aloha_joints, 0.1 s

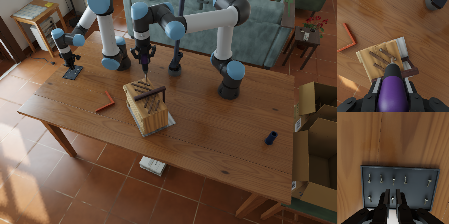R joints -78 -3 143 140 90 3, 257 -720 49, 0 0 -100, 99 15 0, 10. L joints 45 8 76 85 90 75, 357 -62 381, 0 0 -100, -50 86 0, 35. Camera 1204 376 1169, -57 -20 -80, -34 94 0
[0.783, 0.141, 1.335, 1.477, 1.578, 1.309, 0.42, -1.370, -0.053, 2.488, 2.437, 1.572, 0.053, 0.12]

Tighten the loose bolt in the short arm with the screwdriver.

[0.819, 0.201, 1.245, 1.448, 1.577, 1.345, 0.30, -1.370, -0.053, 2.488, 2.437, 1.571, 0.052, 0.12]
